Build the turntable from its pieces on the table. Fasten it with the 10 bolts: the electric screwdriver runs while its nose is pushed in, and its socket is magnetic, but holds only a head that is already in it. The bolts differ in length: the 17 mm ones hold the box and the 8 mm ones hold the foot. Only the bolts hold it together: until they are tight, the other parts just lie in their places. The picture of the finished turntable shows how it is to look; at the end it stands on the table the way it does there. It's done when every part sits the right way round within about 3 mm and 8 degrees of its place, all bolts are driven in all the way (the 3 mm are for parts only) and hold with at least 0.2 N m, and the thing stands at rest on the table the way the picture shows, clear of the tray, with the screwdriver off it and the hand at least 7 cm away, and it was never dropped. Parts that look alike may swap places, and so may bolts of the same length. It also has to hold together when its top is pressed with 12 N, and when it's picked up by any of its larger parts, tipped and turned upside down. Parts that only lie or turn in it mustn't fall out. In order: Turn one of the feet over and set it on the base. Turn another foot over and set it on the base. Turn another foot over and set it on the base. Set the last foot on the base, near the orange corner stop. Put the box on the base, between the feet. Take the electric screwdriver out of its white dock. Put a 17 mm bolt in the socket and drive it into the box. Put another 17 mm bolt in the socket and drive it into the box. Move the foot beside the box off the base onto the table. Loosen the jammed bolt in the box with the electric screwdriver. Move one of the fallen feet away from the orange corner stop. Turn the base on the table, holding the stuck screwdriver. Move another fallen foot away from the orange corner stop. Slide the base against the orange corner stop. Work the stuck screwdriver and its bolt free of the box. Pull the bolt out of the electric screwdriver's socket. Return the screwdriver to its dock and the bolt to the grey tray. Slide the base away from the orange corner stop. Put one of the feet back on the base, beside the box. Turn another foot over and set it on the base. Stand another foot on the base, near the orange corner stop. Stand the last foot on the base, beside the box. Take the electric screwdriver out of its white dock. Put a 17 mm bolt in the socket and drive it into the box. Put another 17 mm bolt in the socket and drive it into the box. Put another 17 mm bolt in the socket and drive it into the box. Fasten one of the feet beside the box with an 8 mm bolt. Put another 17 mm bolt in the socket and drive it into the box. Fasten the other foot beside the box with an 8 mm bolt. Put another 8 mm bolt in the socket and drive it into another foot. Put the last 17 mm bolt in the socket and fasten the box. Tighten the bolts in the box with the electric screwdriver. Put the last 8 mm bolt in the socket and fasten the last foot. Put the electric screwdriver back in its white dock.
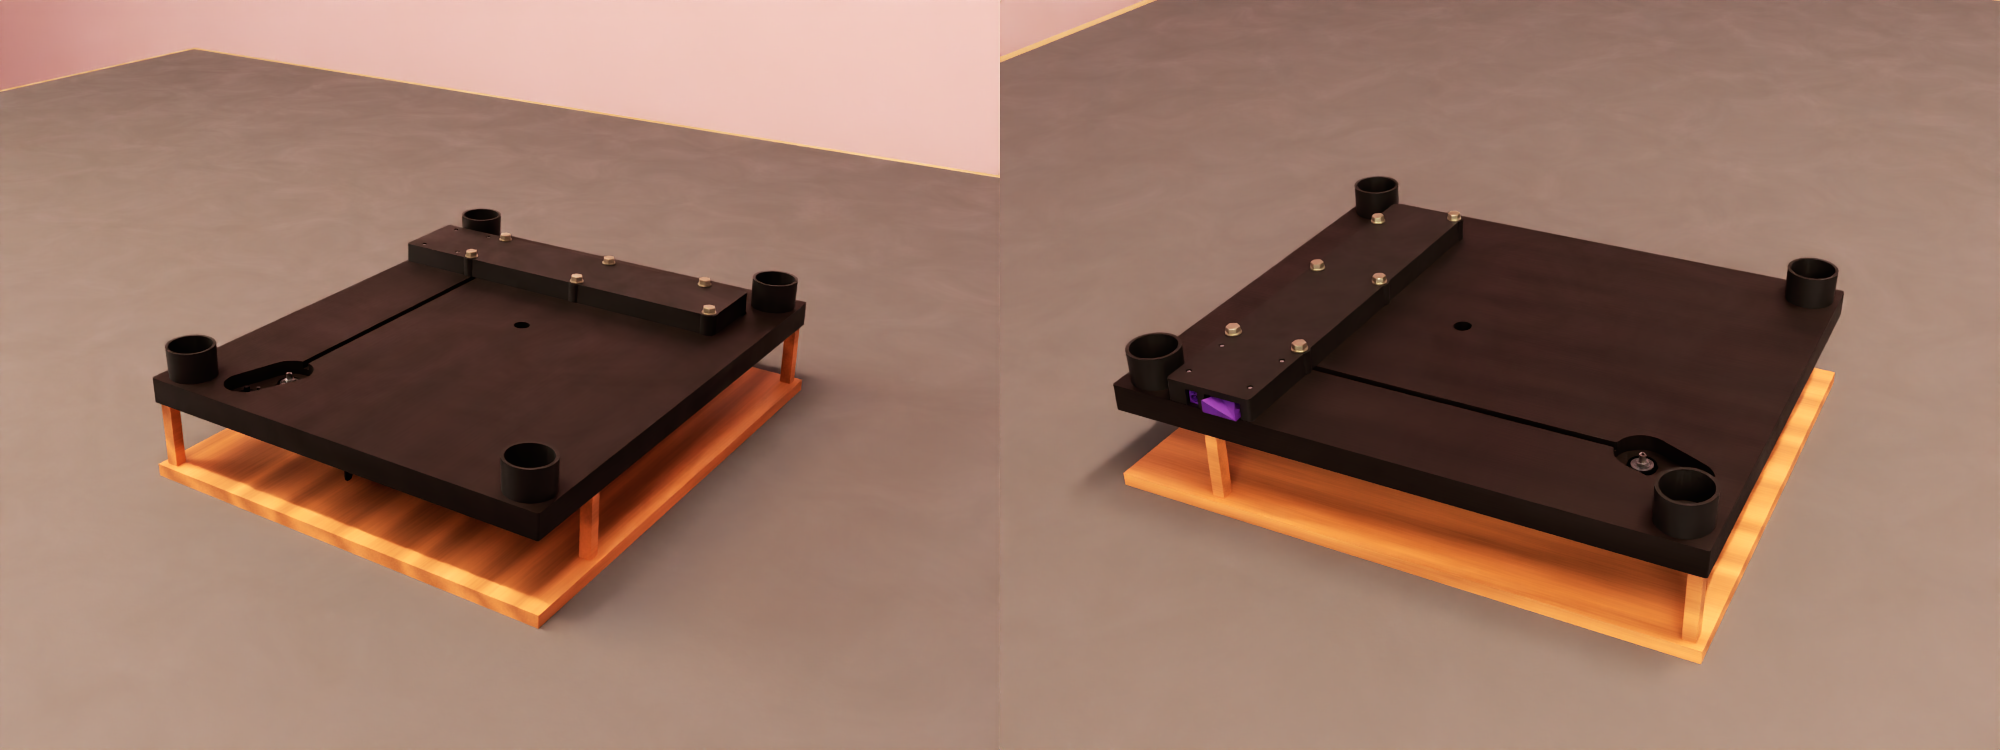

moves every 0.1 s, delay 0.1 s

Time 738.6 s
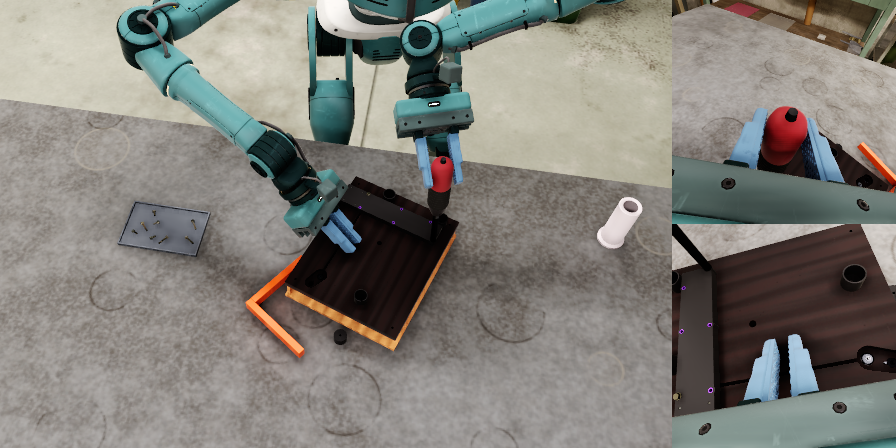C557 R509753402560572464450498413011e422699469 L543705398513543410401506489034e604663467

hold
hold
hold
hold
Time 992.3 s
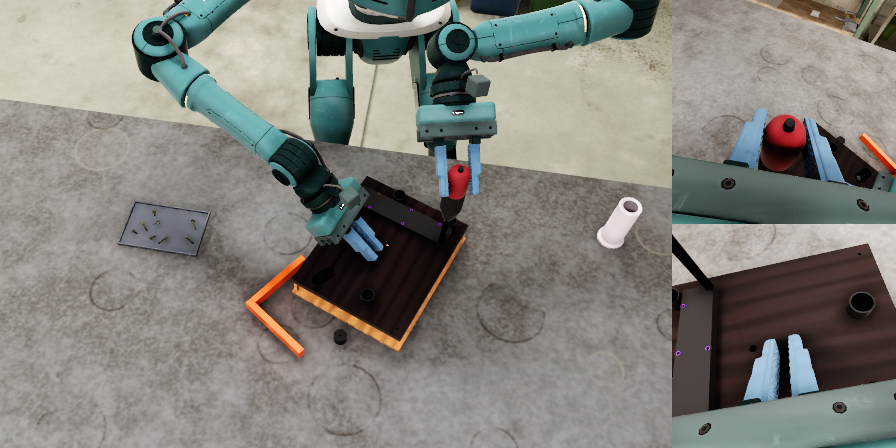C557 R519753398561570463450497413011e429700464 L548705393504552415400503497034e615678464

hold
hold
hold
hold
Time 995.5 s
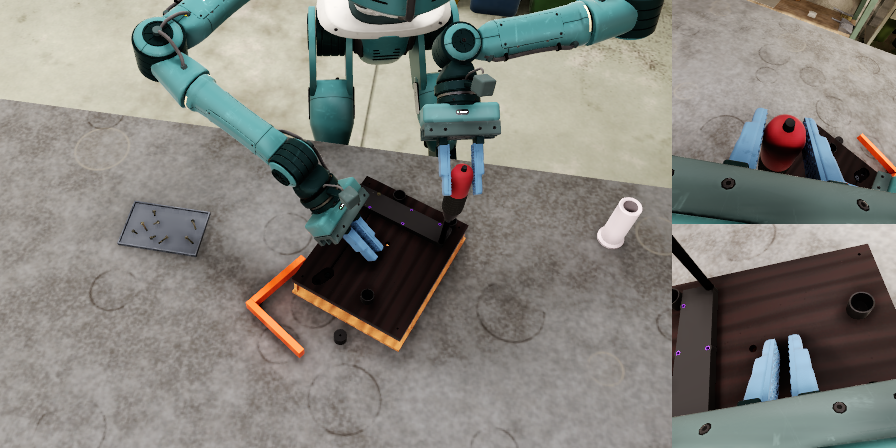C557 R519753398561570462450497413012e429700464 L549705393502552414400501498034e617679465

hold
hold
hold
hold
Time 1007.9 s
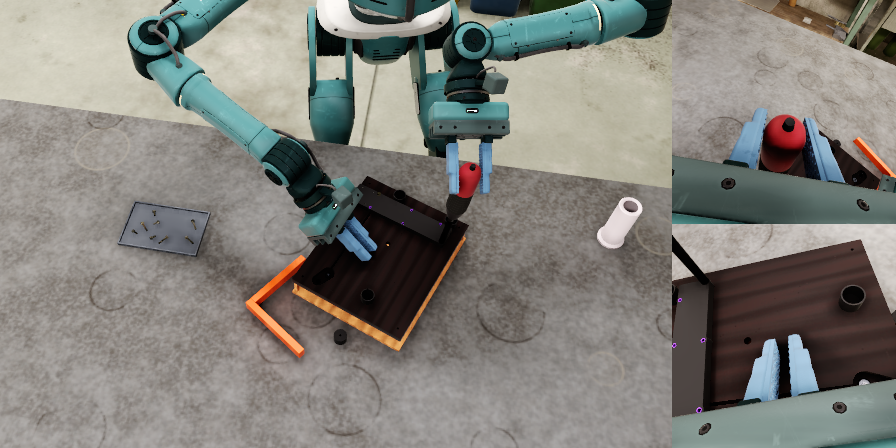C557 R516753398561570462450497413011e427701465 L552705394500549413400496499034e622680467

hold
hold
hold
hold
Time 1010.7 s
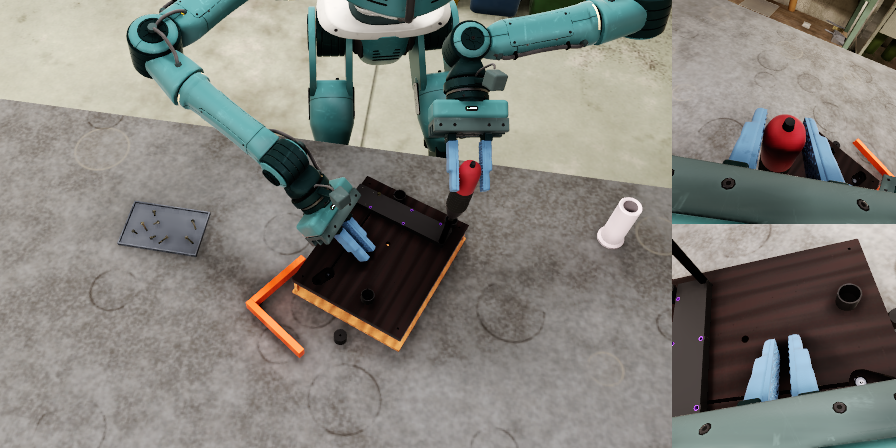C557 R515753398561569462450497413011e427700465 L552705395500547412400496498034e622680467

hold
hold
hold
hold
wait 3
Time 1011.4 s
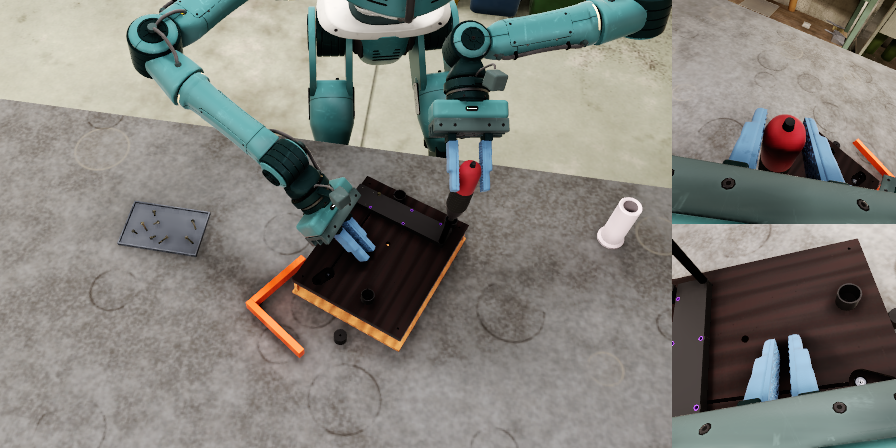C557 R515753398561569462450497413011e427700465 L552705395500547412400496498034e622680467

hold
hold
R497528504
hold
R496528504 L510502499
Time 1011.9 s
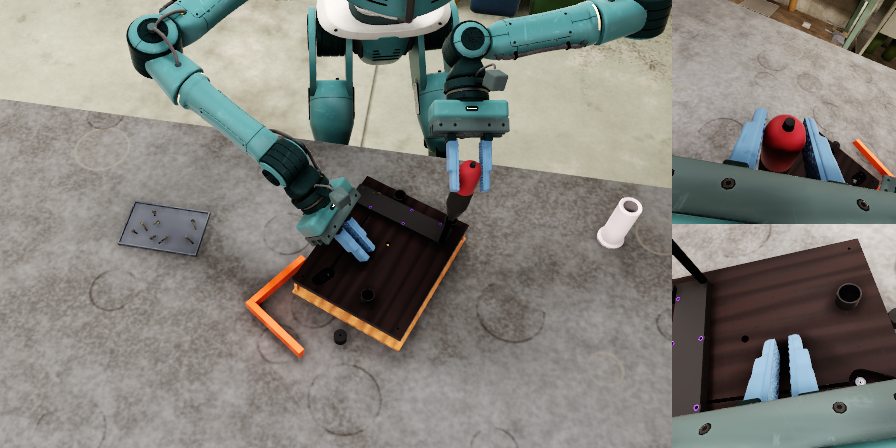C557 R515753398561569462450497413012e427700465 L552705395500547412400496498034e622680467

L510502499499498498500
R496527504
L510502499
hold
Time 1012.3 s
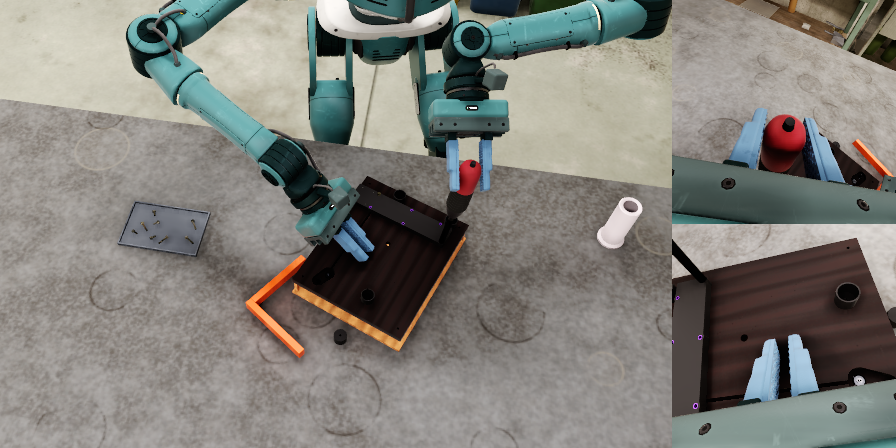C557 R515753398561570462450497413012e426700465 L552705395500546411400496498034e622680467

hold
hold
hold
hold
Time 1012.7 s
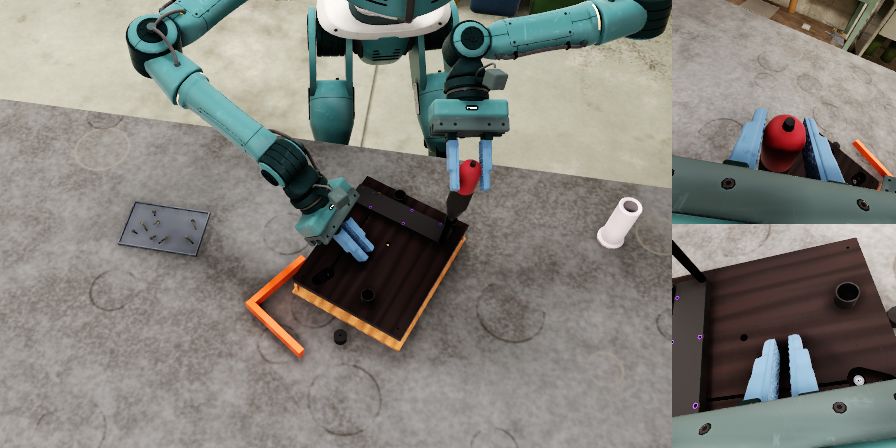C557 R515753398561570462450497413012e426700465 L552705395500546411400496498034e622680467

hold
hold
hold
hold
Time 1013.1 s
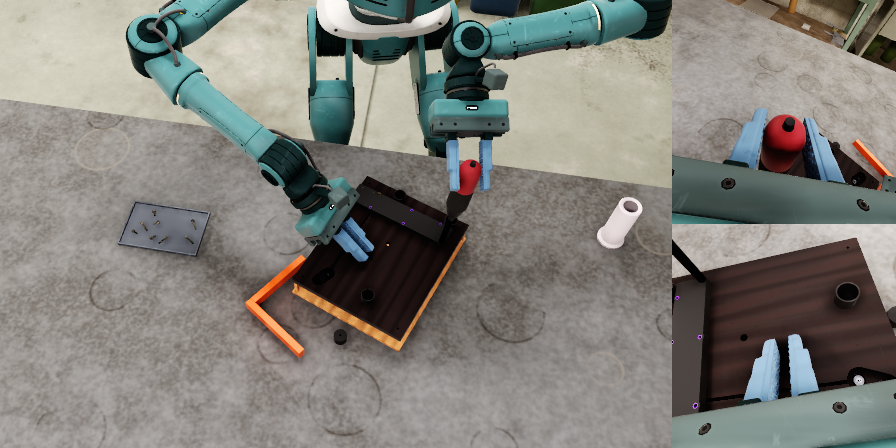C557 R515753398561570462450497413012e426700465 L552705395500546411400496498034e622680467

hold
hold
R497527504
hold
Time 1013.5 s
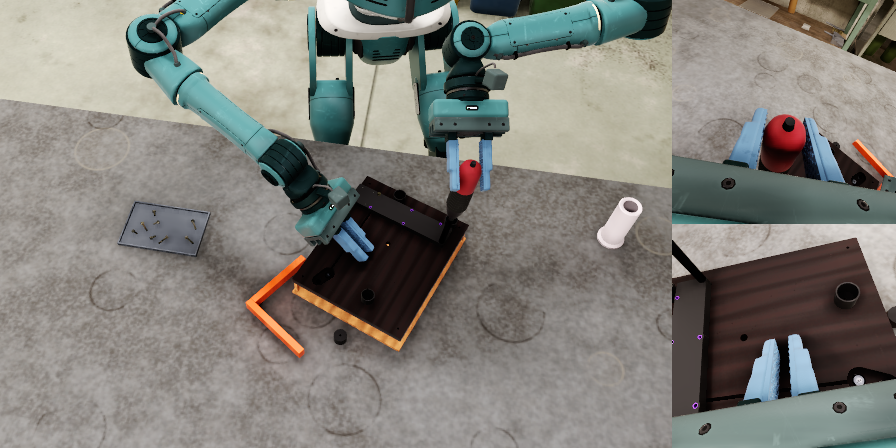C557 R515753398561570462450497413011e426700465 L552705395500546411400496498034e622680467

L509501499
R496527504 L509501499499498498500
hold
R496528504 L509501499
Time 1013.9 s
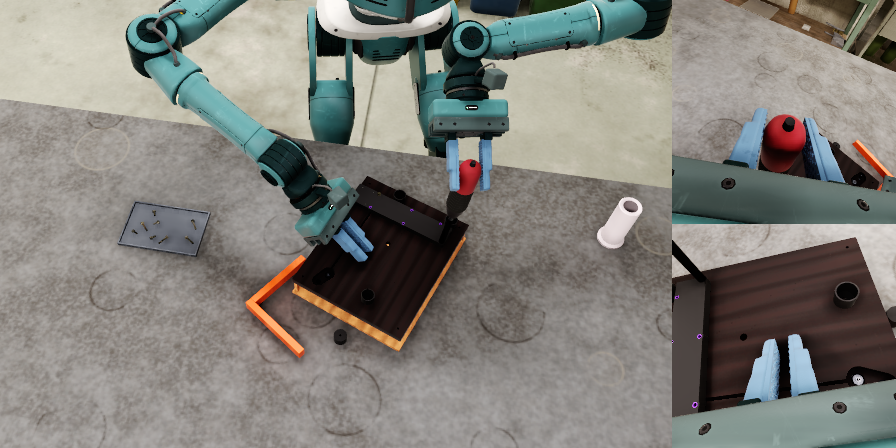C557 R514753398561570462450497413011e426700466 L552705395500546411400496498034e622680467

hold
R496528503
hold
hold
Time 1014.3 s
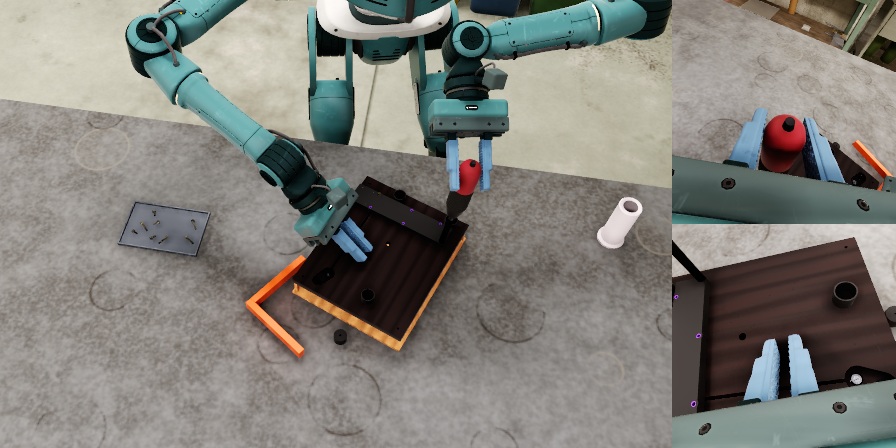C557 R514753398561569462450497413012e426700466 L552705395500546411400496498034e622680467

hold
hold
hold
hold
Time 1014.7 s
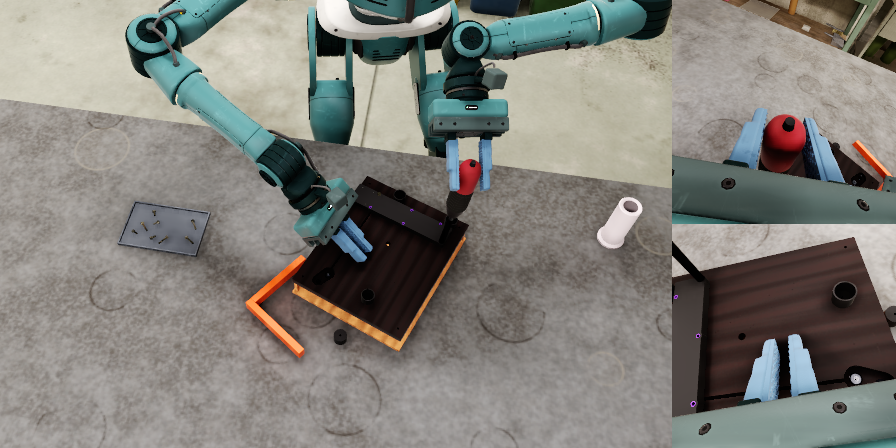C557 R514753398561569462450497413012e426700466 L552705395500546411400496498034e622680467

hold
hold
hold
hold
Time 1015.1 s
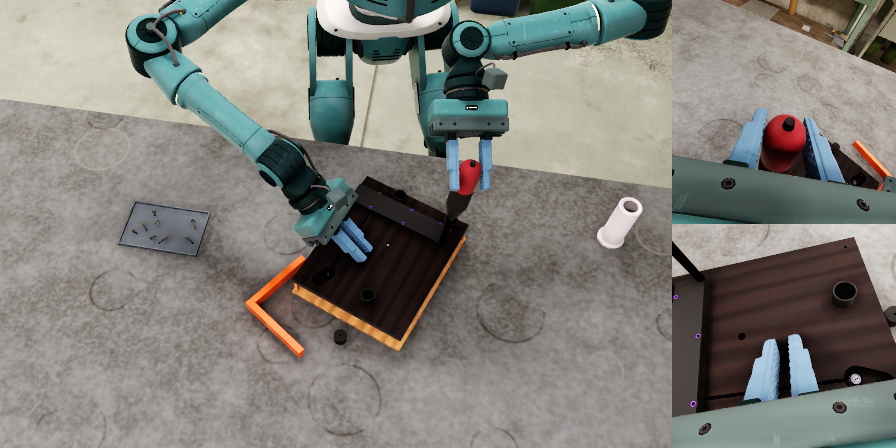C557 R514753398561569462450497413012e426700466 L552705395500546411400496498034e622680467

L508501499
L506501498499498497500
R497527504 L505501497
L504501497499499497500
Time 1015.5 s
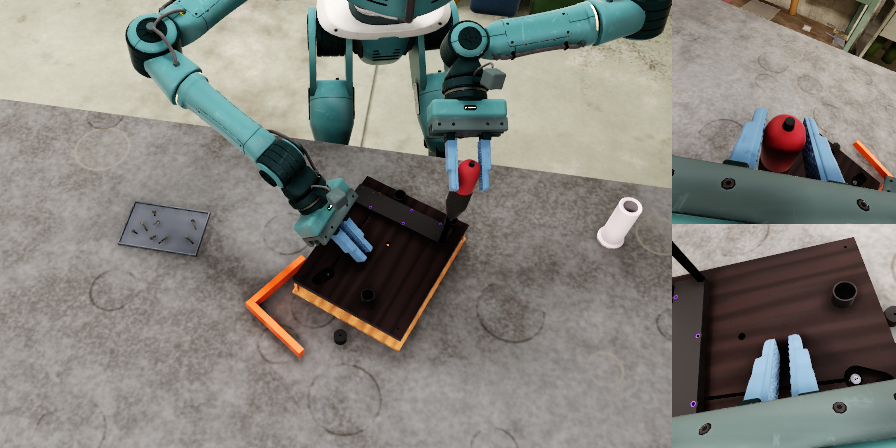C557 R514753398561570462450497413011e426700466 L552705395501546411400497497034e621680466

R497526504 L503501497
hold
hold
hold
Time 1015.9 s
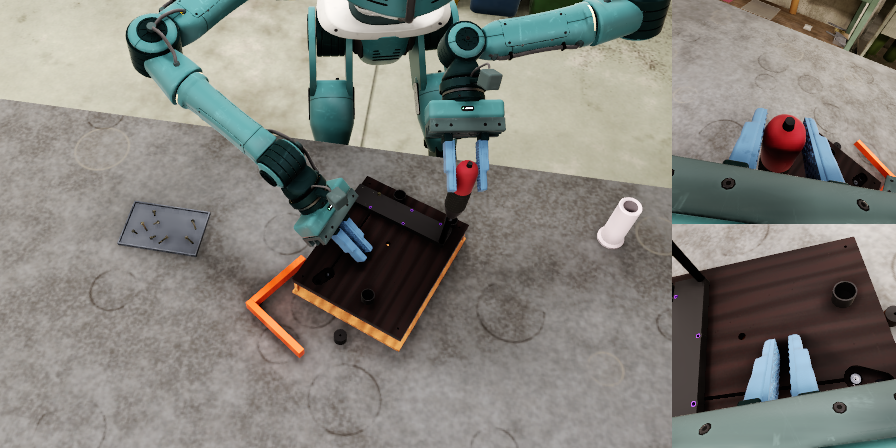C557 R514753398561570462450497413011e426700466 L551705395501546411400498498034e620680466

hold
hold
hold
hold
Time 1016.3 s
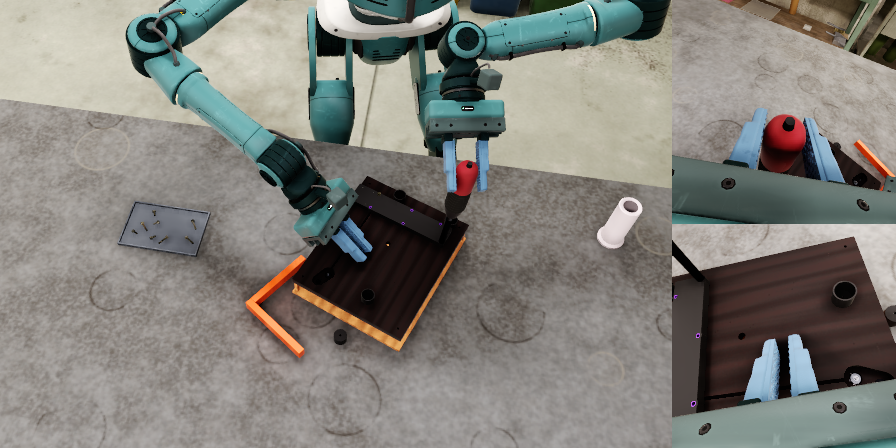C557 R514753398561570462450497413011e426700466 L551705395501546411400498498034e620680466

hold
hold
hold
hold
hold
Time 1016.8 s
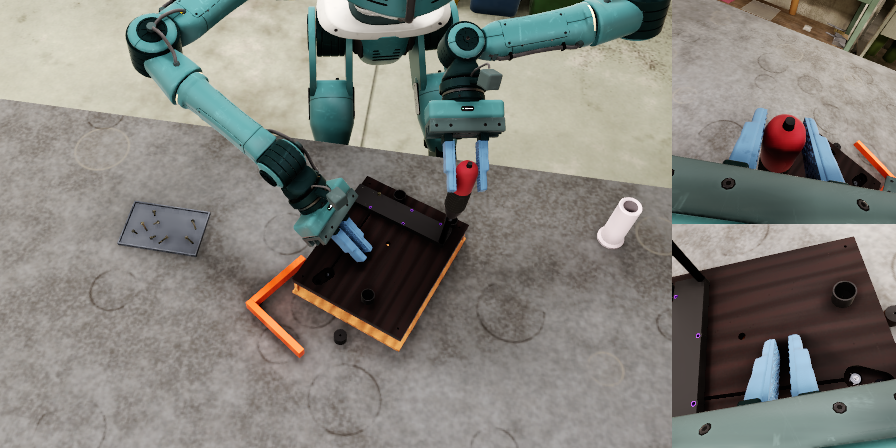C557 R514753398561570462450497413011e426700466 L551705395501546411400498498034e620680466

L504501497
R497525503 L502501496500499498500
R496525503 L501501496
L500501496499499497500
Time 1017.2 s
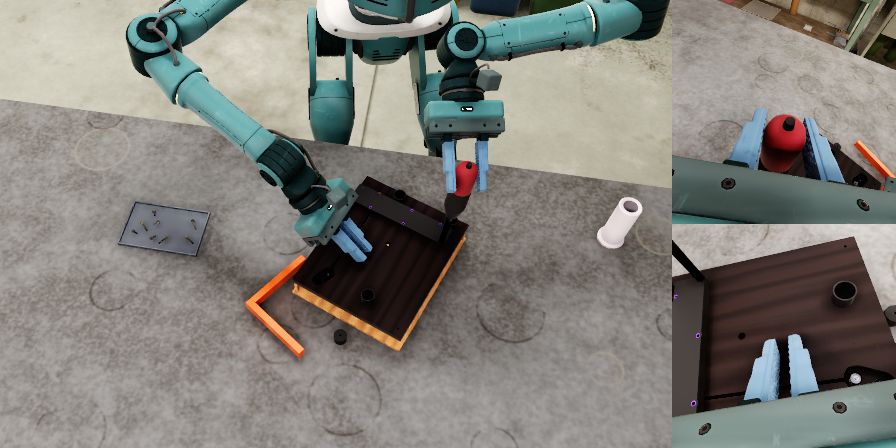C557 R514753398561570463450497413011e426700466 L551705394502546411400499497034e619680466

L500501496
R496524503
hold
hold
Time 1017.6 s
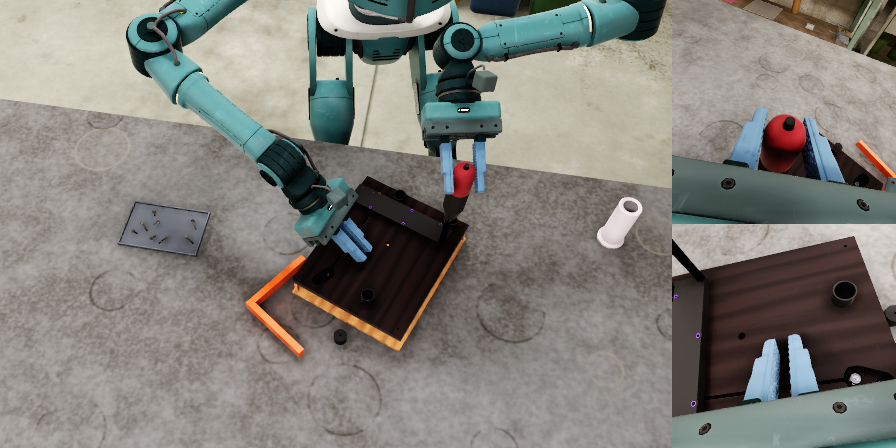C557 R514753398561570463450497413011e426700466 L550705394503547412400500497034e618680465

hold
hold
hold
hold
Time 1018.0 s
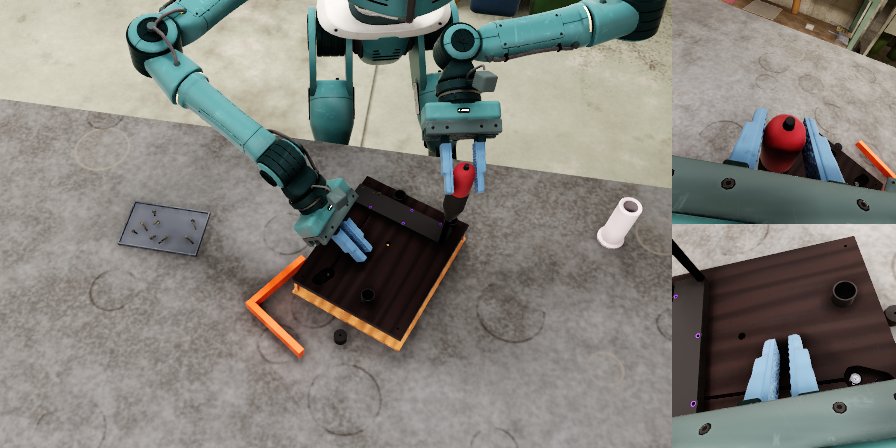C557 R514753398561570463450497413011e426700466 L550705394503546411400500497034e618680465

hold
hold
hold
hold
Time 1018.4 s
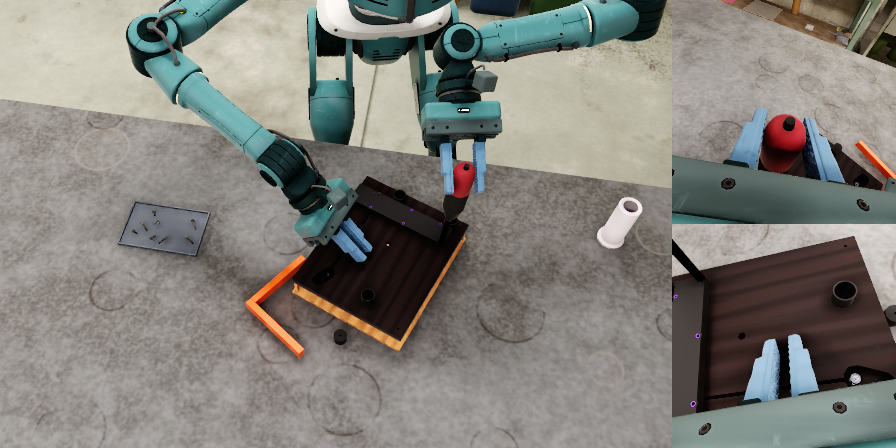C557 R514753398561570463450497413011e426700466 L550705394503546411400500497034e618680465

hold
L502501497
L501501496e498496500
L500501496
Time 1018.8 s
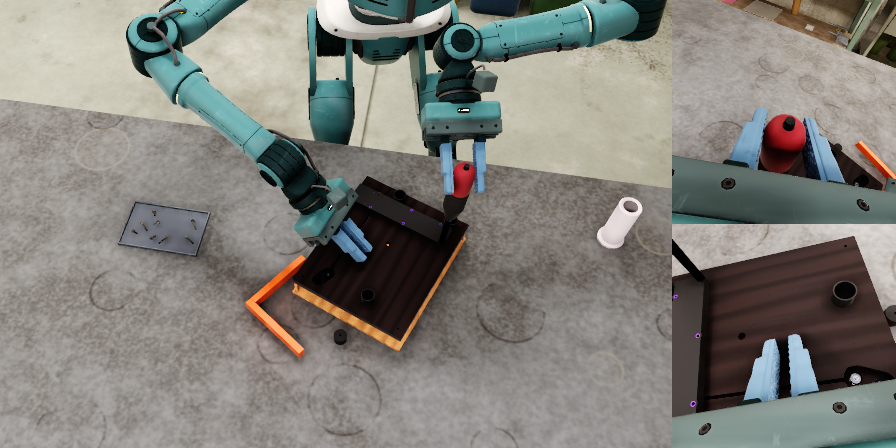C557 R514753398561570463450497413011e426700466 L550705394503546411400500497034e618679465

L499501496499500498500
L499500496
hold
hold
